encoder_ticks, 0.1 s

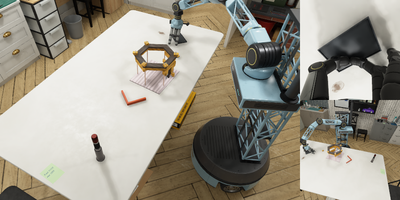R joints 75 73 36 59 -39 60 -119, 517 -734 9, 1 4 -100, 19 98 4, 0, tips 0 -13 158, 30 111 167, 0 9 160, -30 113 167. Torso joints 505. Base. Camera 569 1095 1154, 6 -68 -73, -100 -10 0
2902,2880,2458,2724,1609,2727,693,0,0,-13,158,30,111,167,0,9,160,-30,113,167,505,0,0,2048

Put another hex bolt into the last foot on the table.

2903,2875,2459,2725,1611,2730,693,0,0,-9,156,30,105,171,0,4,158,-30,114,166,505,0,0,2048
